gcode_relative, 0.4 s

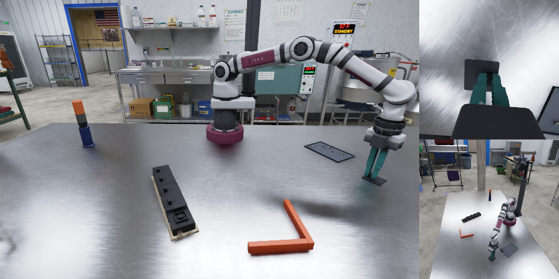R 311 452 777, 0 -1 -100, -81 -59 1, 7. Camera 896 -5 1137, -91 -7 -40, -7 100 -1

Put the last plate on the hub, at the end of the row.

G91 G1 X1.6 Y-4.1 Z13.5 A-0.1 B0.0 C0.5 S5.6
